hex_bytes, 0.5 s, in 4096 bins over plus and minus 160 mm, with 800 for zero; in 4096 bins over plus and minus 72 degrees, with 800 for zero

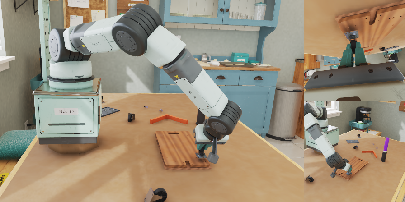R 188 382 865, -9 69 72, -99 -1 -11, 11. Camera 453, 1 26 97, 100 -4 0

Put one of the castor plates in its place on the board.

8548018507FE7F9801FFF
